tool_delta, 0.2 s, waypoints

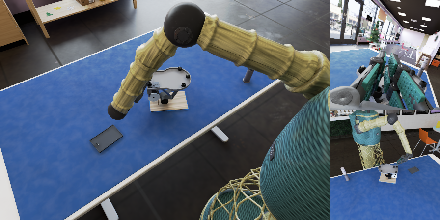R -88 717 762, 49 -4 87, 87 0 -49, 8. Base. Camera 981, 0 79 61, 100 0 0

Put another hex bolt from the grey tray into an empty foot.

R494501501500500500492 B500500500
